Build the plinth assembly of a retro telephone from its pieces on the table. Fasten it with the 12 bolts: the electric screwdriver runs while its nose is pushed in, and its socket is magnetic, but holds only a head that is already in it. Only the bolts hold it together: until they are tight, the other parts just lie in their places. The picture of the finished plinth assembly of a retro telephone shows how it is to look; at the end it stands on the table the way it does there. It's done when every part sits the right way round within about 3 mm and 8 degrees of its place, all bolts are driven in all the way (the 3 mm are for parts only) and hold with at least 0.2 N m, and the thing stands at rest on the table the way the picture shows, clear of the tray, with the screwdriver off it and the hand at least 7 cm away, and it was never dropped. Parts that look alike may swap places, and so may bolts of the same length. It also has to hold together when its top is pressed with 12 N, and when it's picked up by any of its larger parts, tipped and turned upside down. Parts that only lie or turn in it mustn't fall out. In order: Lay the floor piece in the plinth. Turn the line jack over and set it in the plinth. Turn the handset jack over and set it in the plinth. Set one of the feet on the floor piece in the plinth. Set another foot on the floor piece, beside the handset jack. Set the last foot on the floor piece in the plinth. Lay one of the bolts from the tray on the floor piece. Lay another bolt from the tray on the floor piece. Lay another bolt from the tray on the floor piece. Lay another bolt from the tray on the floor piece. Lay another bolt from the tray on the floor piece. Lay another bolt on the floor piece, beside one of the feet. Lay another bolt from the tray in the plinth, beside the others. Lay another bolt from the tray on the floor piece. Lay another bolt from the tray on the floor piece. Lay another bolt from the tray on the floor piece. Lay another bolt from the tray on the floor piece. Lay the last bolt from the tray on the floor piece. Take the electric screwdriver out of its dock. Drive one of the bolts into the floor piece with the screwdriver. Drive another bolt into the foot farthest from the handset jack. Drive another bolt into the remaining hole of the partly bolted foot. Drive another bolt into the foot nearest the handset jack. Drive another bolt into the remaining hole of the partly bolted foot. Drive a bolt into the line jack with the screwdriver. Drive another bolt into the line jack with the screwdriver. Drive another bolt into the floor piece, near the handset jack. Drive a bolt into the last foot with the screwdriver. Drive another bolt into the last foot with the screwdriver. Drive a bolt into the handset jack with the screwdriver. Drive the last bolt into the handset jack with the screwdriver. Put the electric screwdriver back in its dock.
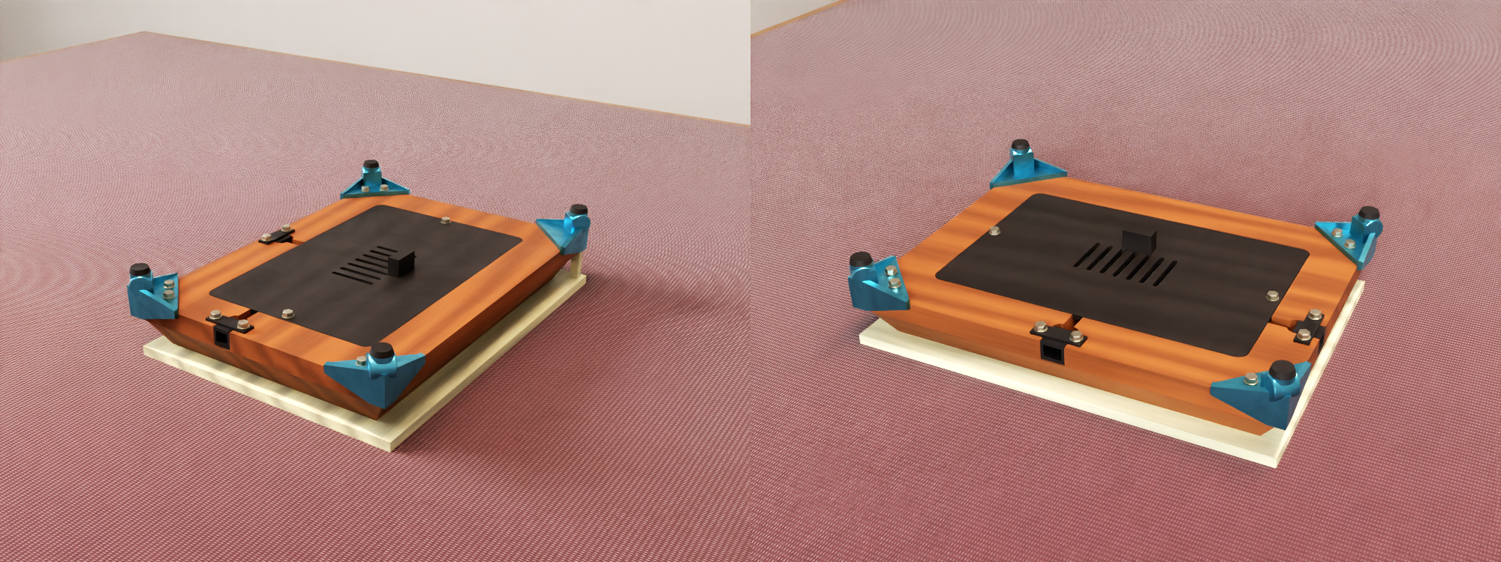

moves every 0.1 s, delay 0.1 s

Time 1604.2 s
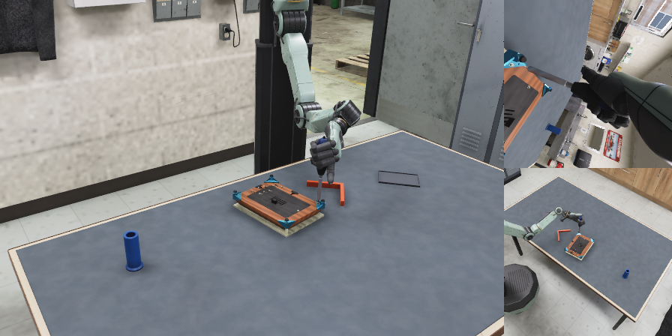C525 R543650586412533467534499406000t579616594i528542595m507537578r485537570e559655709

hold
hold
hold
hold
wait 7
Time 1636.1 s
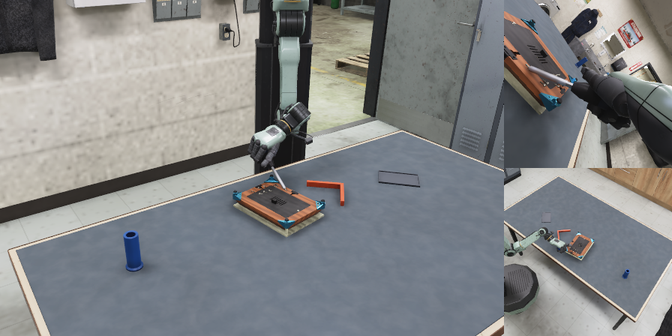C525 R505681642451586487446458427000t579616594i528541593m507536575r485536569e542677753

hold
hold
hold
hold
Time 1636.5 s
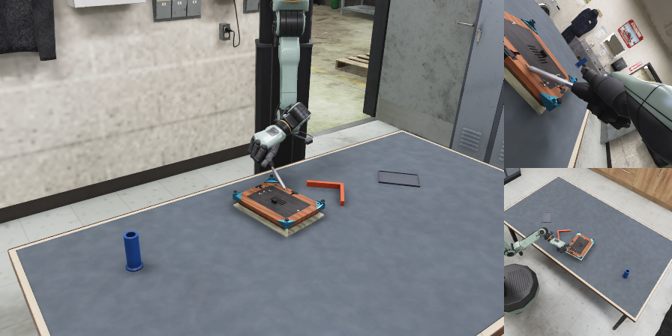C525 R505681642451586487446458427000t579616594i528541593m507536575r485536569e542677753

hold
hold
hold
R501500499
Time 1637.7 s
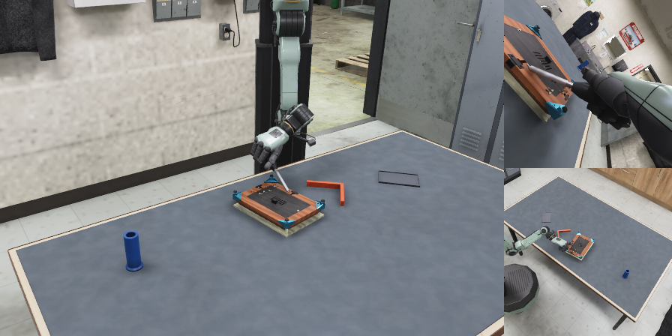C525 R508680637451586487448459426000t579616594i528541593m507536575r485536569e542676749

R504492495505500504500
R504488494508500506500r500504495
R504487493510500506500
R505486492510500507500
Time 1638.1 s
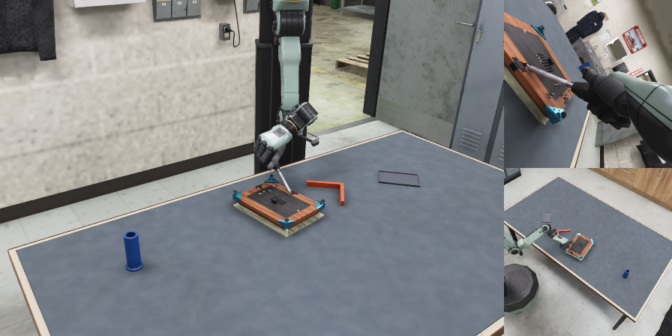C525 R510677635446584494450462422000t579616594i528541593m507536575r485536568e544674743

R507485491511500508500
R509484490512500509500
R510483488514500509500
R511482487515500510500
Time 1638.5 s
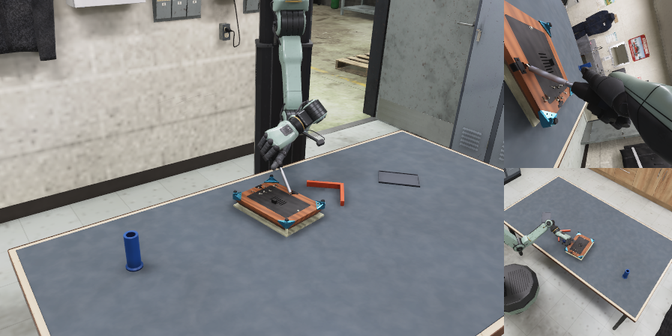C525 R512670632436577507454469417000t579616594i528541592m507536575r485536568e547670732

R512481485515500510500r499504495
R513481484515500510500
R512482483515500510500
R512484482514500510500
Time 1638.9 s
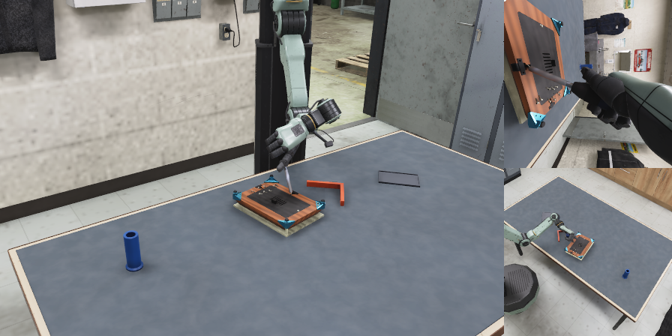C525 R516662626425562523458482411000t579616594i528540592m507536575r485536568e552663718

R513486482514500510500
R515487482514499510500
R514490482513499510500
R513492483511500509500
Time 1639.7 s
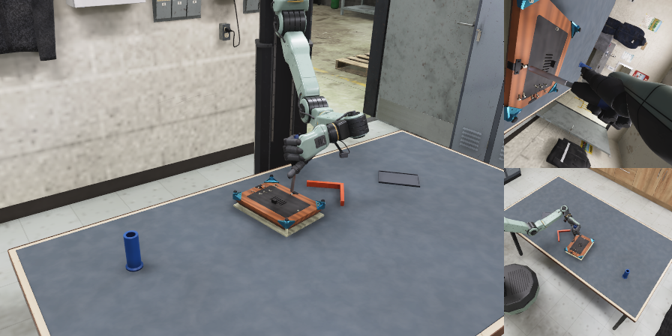C525 R526652613412525541459505409000t579616594i528540592m507536575r485536568e562645699

hold
hold
hold
hold
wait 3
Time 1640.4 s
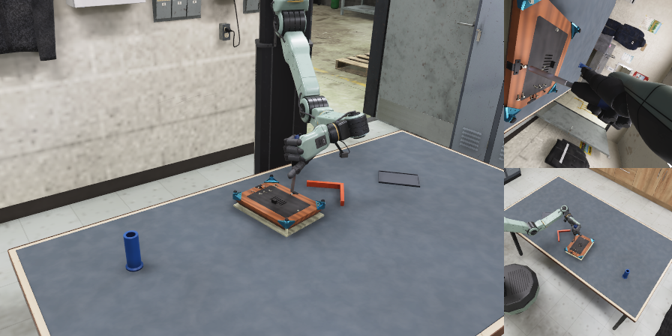C525 R526652613412526540460505409000t579616594i528540592m507536575r485536568e562645698

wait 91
R502500501500500501500
R504502501500500502500
R505503501500500503500
R505502501500500503500
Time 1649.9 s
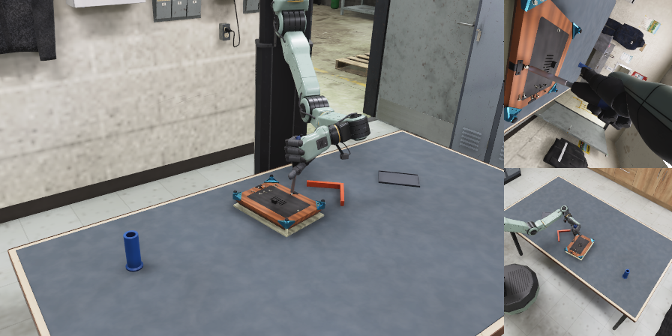C525 R527653613411523540460504409000t579616594i528540592m507536575r485536568e563645699

R504502501
R501502500500500500500
R499503500
R499502501
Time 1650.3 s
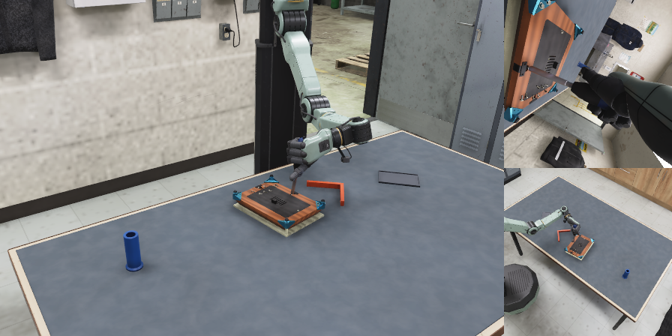C525 R528654613411520540460503409000t579615594i528540592m507536575r485536568e564645699

R499502501
R499502501
R499504501
R499505501
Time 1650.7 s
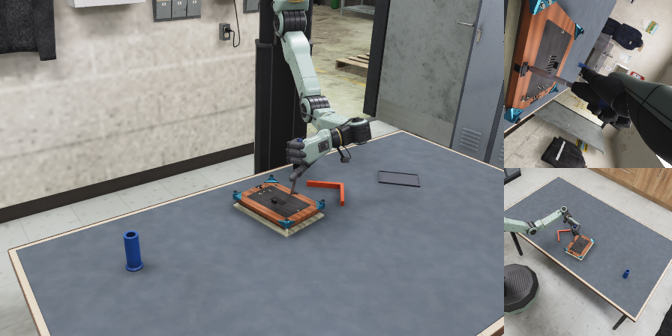C525 R527655614411521540460503409000t579616594i528540592m507536574r485536568e564646699

hold
hold
hold
hold
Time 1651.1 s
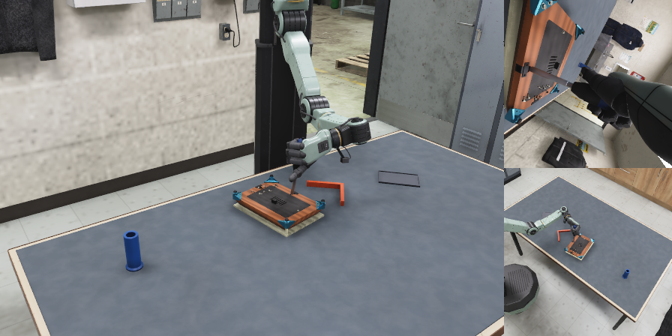C525 R527655614411522540460503408000t579616594i528540592m507536574r485536568e563646699

R500501499
R501498499r500504495
R501496499
R501494499
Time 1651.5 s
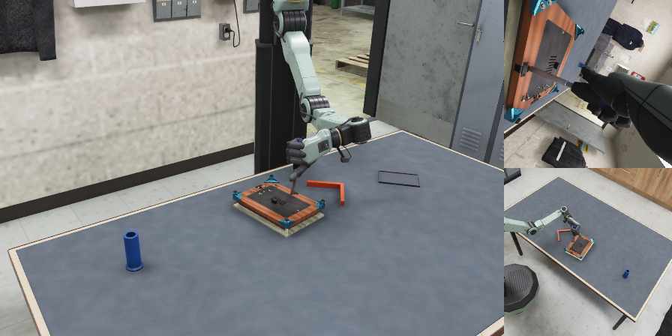C525 R528655613411521540460504409000t579615594i528540592m507536574r485536568e564646699

R502491499
R502489499
R501491499
R500496499
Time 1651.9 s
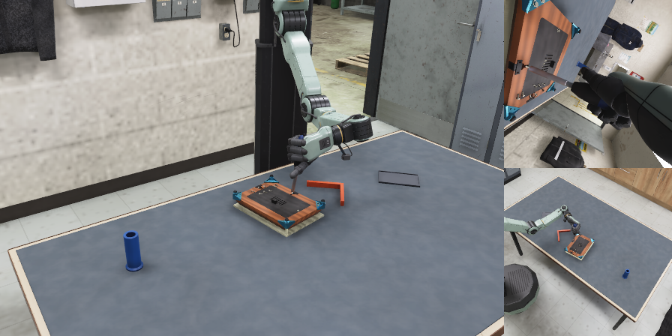C525 R528651613411521540460503409000t579615594i528540592m507536574r485536568e564645698

R500499500500500500500
hold
hold
hold
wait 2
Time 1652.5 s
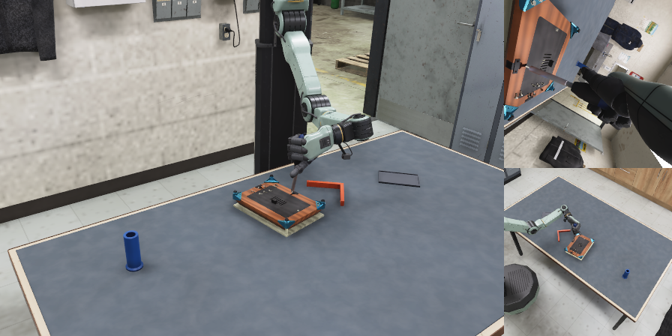C525 R528651613411520540460503409000t579615594i528540592m507536574r485536568e564644698

hold
hold
hold
hold
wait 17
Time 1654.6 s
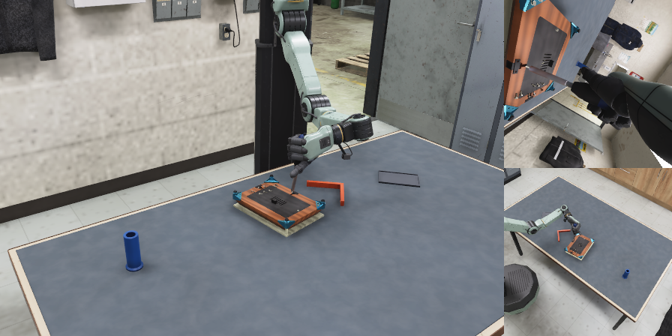C525 R528651613411520540460504409000t579615594i528540592m507536574r485536568e564644698

hold
hold
hold
hold
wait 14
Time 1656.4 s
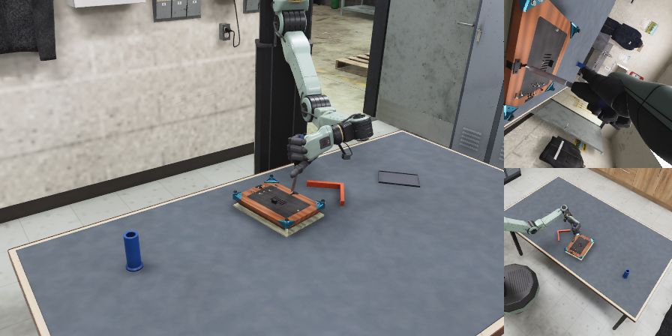C525 R528651613411520540460504409000t579615594i528540592m507536574r485536568e564644698

hold
hold
hold
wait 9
R499496500
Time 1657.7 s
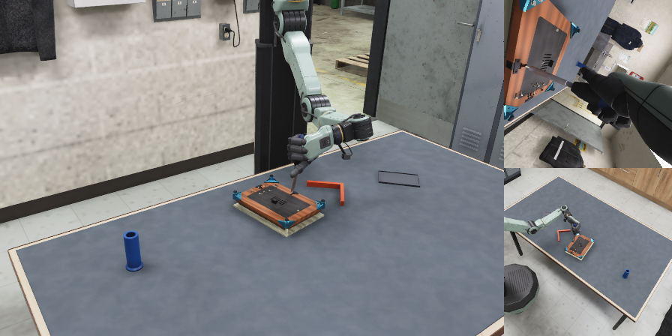C525 R528651613411520540460504409000t579615594i528540592m507536574r485536568e564644698

R497490502500499499500
R493487505499496498500
R489489511499493497500
R486491516499491497500
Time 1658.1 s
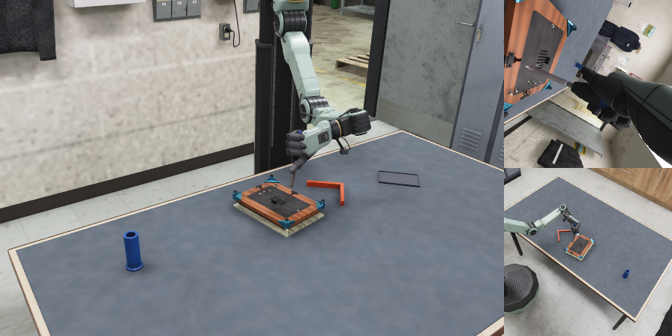C525 R526647614409522536464504407000t579615594i528540592m507536574r485536568e563646700

R484494517498489496500
R482496517498487496500
R479498518499486496500
R478499519499486496500
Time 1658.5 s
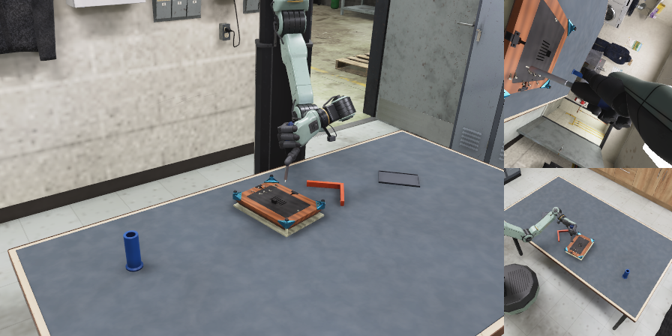C525 R519645621406528518482504402000t579615594i528540592m507536574r485536568e557658712

R479501519498486496500
R480504518498486495500
R483507516499488496500
R487509511499492497500
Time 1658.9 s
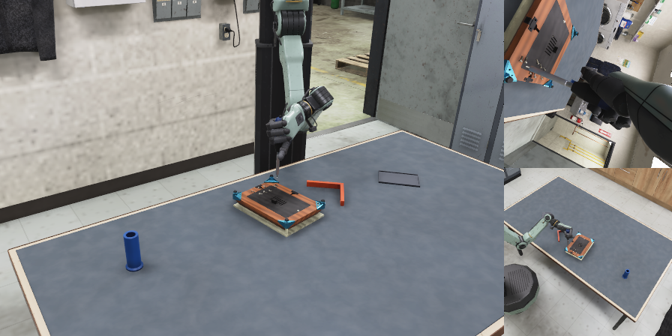C525 R510647628406534497504502400000t579615594i528540592m507536574r485536568e549668727

R493508506499496498500
hold
R500500500
R500499500
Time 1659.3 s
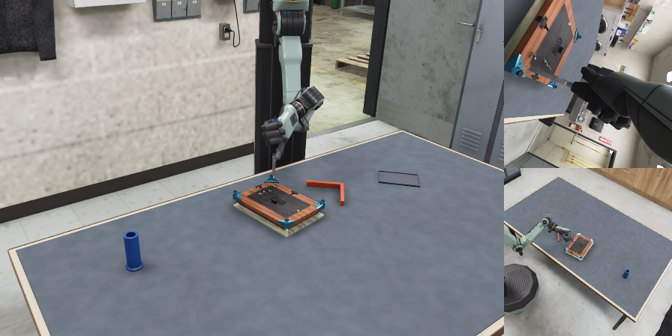C525 R507650630407536491510501400000t579615594i528540592m507536574r485536568e546672735

hold
hold
hold
hold
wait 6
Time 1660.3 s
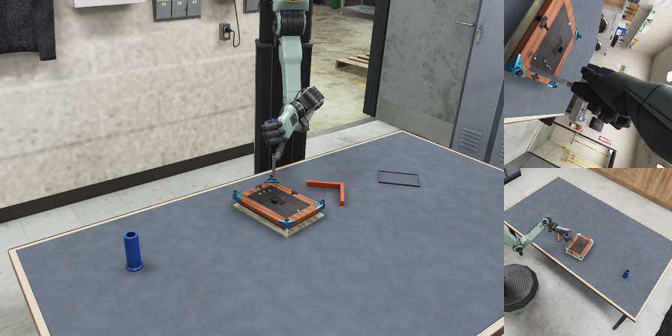C525 R507650630407536492509501400000t579615594i528540592m507536574r485536568e546672734

hold
hold
hold
hold
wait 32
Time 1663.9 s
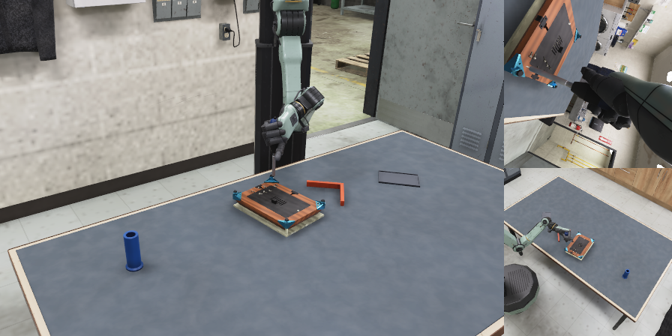C525 R507650630407536492509501400000t579615594i528540592m507536574r485536568e546672734

hold
hold
hold
hold
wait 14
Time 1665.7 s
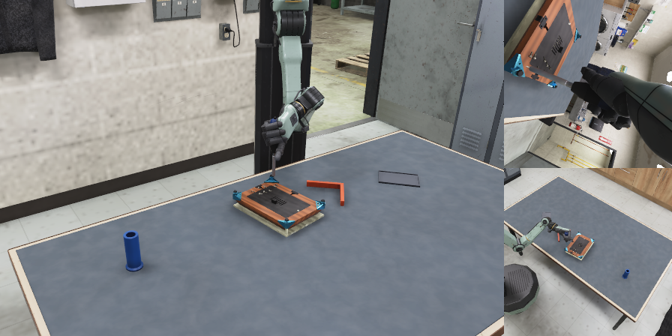C525 R507650630407536492509501400000t579615594i528540592m507536574r485536568e546672734

hold
hold
hold
hold
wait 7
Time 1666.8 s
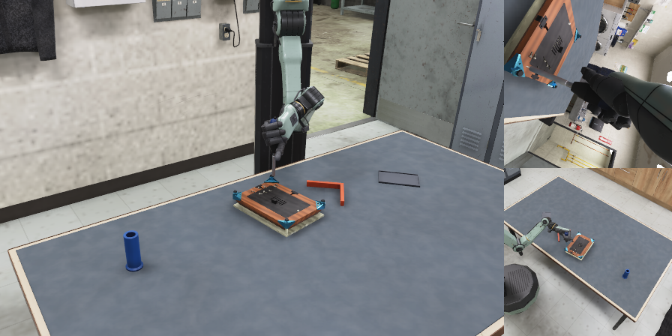C525 R507650630407536492509501400000t579615594i528540592m507536574r485536568e546672734

hold
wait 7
R500501500
R500504501
R500506501
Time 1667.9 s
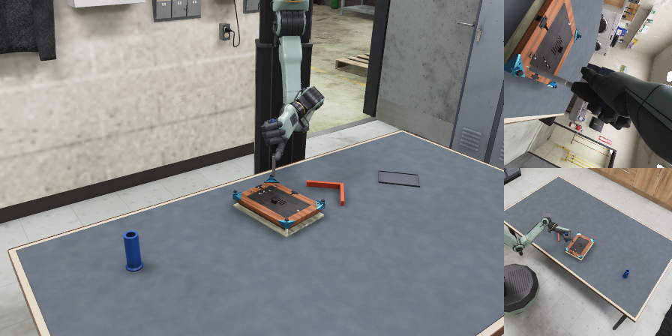C525 R507650630407536492509501400000t579615594i528540592m507536574r485536568e546672734

R501506501
R501504501
hold
hold
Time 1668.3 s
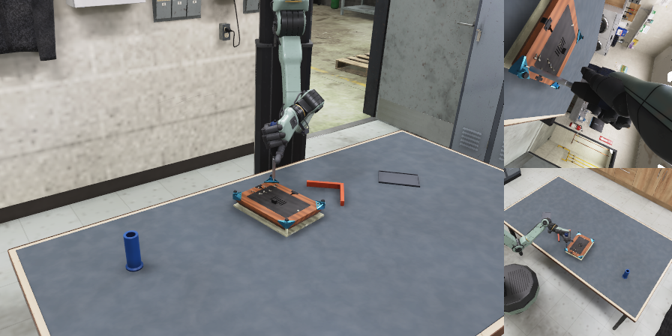C525 R507653630407536492509501400000t579615594i528540592m507536574r485536568e546672736

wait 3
R500500500
R500501500
R500502500
hold
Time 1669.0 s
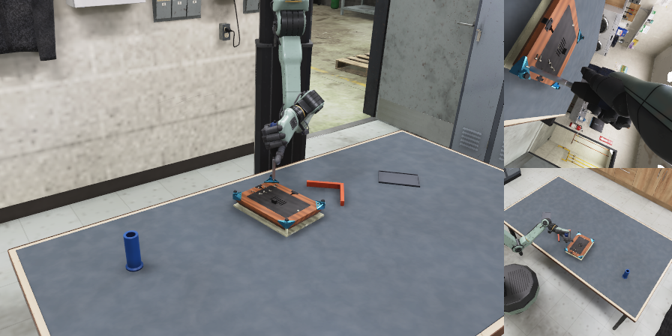C525 R507653630407536492509501400000t579615594i528540592m507536574r485536568e545672736

hold
hold
hold
hold
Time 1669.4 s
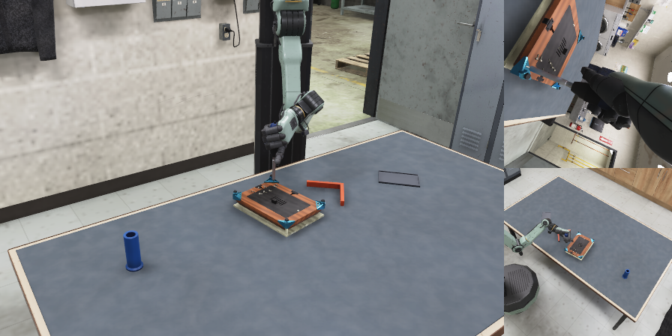C525 R507654630407536492509501400000t579615594i528540592m507536574r485536568e545672736

hold
R500500501
hold
R500501500
hold
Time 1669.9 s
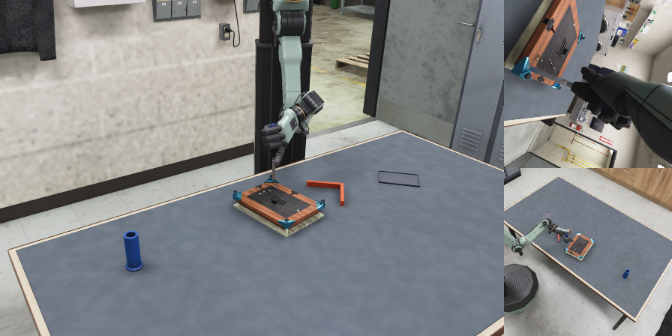C525 R507654630407536492509501400000t579615594i528540592m507536574r485536568e545672737

hold
hold
hold
hold
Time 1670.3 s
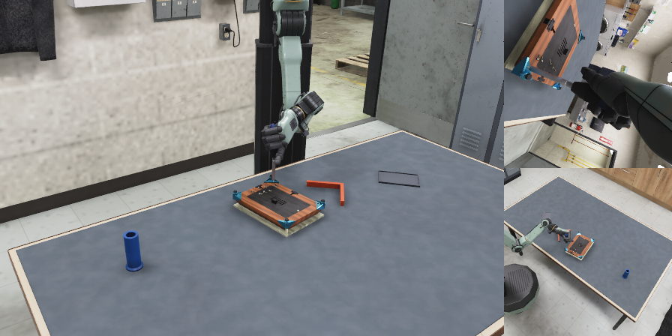C525 R507654630407536492509501400000t579615594i528540592m507536574r485536568e545672737

hold
R500498499
R499499499
hold
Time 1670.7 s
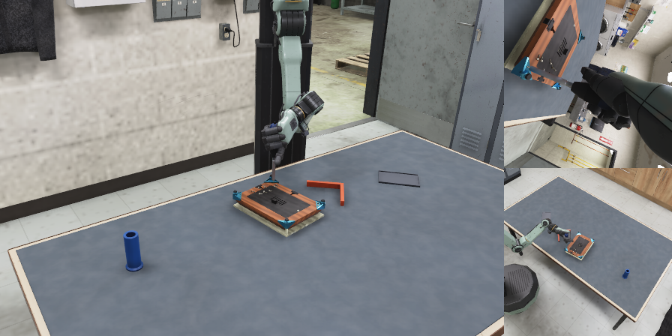C525 R507654630407536492509501400000t579615594i528540592m507536574r485536568e545672737

R500502500
R500502500
R500502500
R500502500
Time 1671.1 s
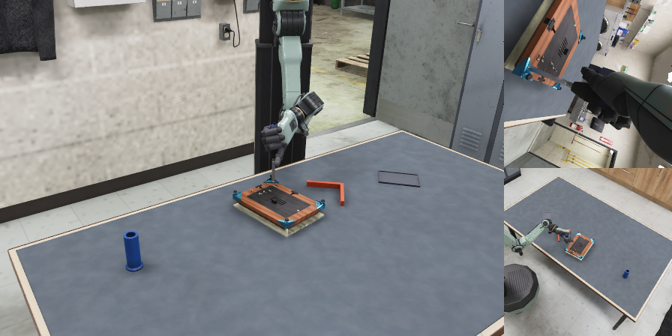C525 R507655630407536492509501400000t579615594i528540592m507536574r485536568e545672737

R500503500
R500505500
R500505500
hold
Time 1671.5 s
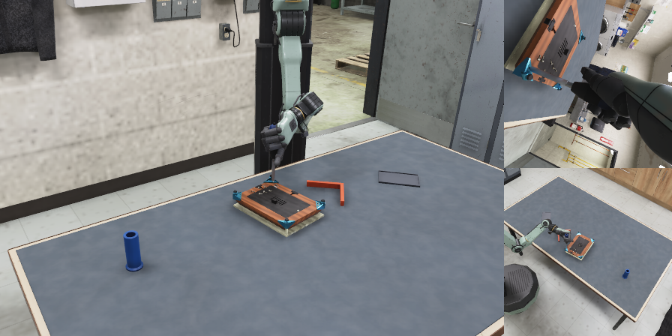C525 R507655630407536492509501400000t579615594i528540592m507536574r485536567e545672737

R500504500
hold
Ri501502491
hold
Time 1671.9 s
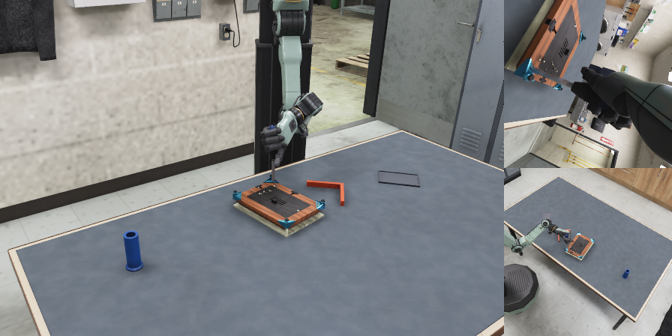C525 R507656630407537491509501400000t579615594i528540592m507536574r485536567e545673737

R501504500
Rr499504495
R500504500
hold
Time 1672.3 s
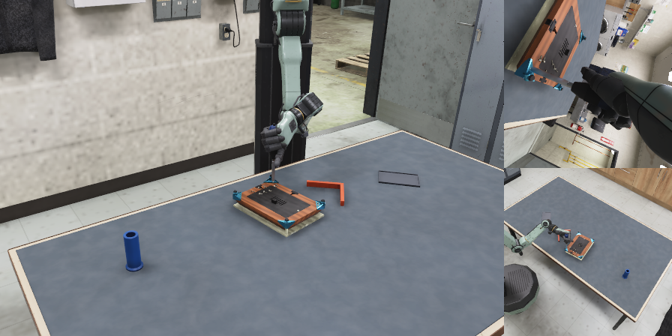C525 R507656630407537491509501400000t579615594i528540592m507536574r485536567e545673737

hold
hold
hold
hold
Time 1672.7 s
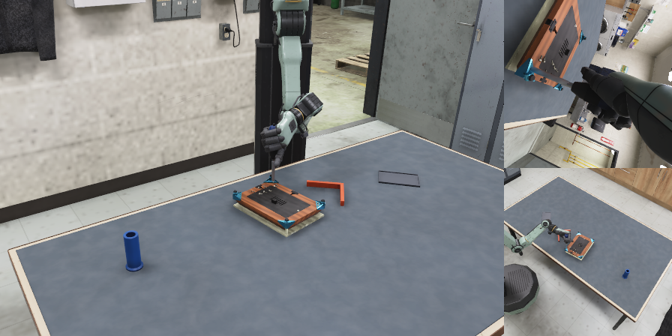C525 R506656630407537491509501400000t579615594i528540592m507536574r485536567e545673737

R501504500
hold
hold
hold
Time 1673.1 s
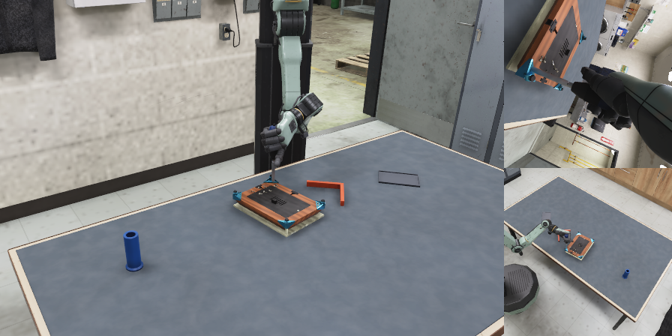C525 R507656630407537491509501400000t579615594i528540592m507536574r485536567e545673738

R500504499
hold
hold
R501504500
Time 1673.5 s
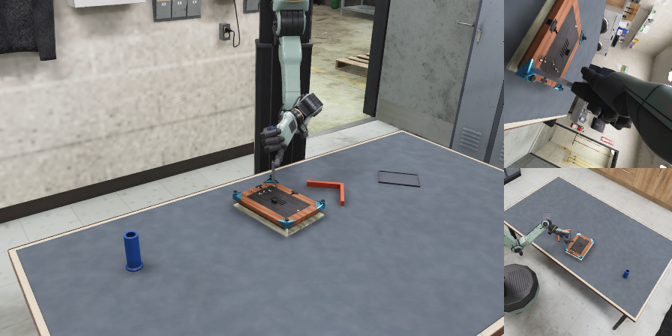C525 R506656630407537491509501400000t579615594i528540592m507536574r485536567e545673738

hold
R500504500
hold
hold
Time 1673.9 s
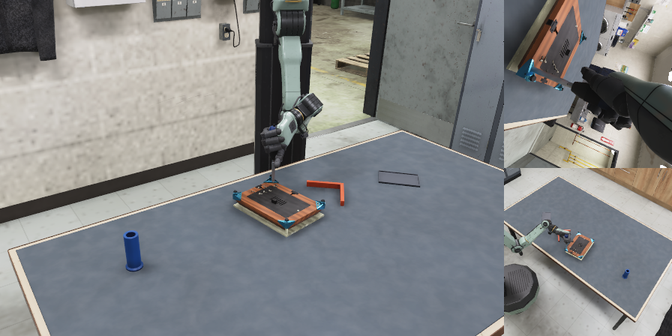C525 R506657630407537491509501400000t579615594i528540592m507536574r485536567e545673738

hold
hold
hold
hold
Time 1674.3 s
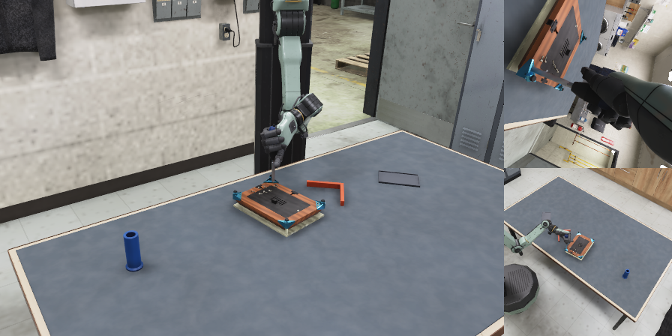C525 R506657630407537491509501400000t579615594i528540592m507536574r485536567e545673738

hold
hold
hold
hold
